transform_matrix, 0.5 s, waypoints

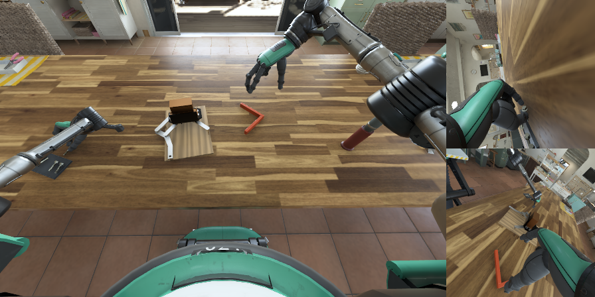R 596 -154 189, -11 1 -99, -18 98 3, 96, tips 15 -10 124, 23 103 125, 7 104 125, -10 40 66, -21 39 60. L 476 605 14, -52 59 -61, -74 -67 -1, 7, tips 15 -31 124, 16 -63 125, 6 -43 74, -10 -41 66, -21 -39 60. Base. Head -1 49. Camera 136 -1 507, 54 -1 -84, -1 -100 0
right matrix: -0.978 -0.178 -0.108 0.596 -0.180 0.984 0.015 -0.154 0.104 0.034 -0.994 0.189; gripper: 0.096; thumb: 0.015 -0.010 0.124; index: 0.023 0.103 0.125; middle: 0.007 0.104 0.125; ring: -0.010 0.040 0.066; little: -0.021 0.039 0.060
left matrix: 0.416 -0.742 -0.525 0.476 -0.451 -0.670 0.590 0.605 -0.789 -0.009 -0.614 0.014; gripper: 0.007; thumb: 0.015 -0.031 0.124; index: 0.016 -0.063 0.125; middle: 0.006 -0.043 0.074; ring: -0.010 -0.041 0.066; little: -0.021 -0.039 0.060
base: 0.000 0.000 0.000
head: -0.013 0.854

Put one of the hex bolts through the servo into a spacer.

right matrix: -0.978 -0.178 -0.108 0.596 -0.181 0.983 0.015 -0.154 0.104 0.035 -0.994 0.189; thumb: 0.015 -0.011 0.123; index: 0.023 0.105 0.125; middle: 0.006 0.105 0.125; ring: -0.010 0.040 0.065
left matrix: 0.416 -0.743 -0.525 0.476 -0.451 -0.670 0.590 0.605 -0.789 -0.009 -0.614 0.012; gripper: 0.001; thumb: 0.015 -0.037 0.122; index: 0.016 -0.057 0.124; middle: 0.006 -0.043 0.072; ring: -0.010 -0.041 0.064; little: -0.021 -0.039 0.058
